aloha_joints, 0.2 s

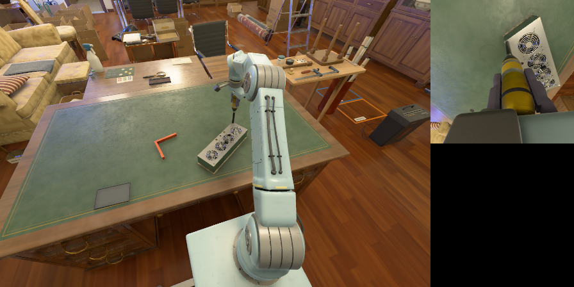R joints 18 55 10 57 -30 82 44, 708 -156 977, -1 3 -100, -98 -21 0, 33. Torso joints 540. Base. Camera 13 161 1523, 62 -20 -76, -30 -95 0
[0.321, 0.961, 0.176, 0.996, -0.530, 1.423, 0.772, 0.45, 0.540, 0.000, 0.000, 0.000]

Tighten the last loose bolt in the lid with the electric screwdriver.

[0.322, 0.964, 0.176, 0.996, -0.530, 1.422, 0.773, 0.00, 0.540, 0.000, 0.000, 0.000]
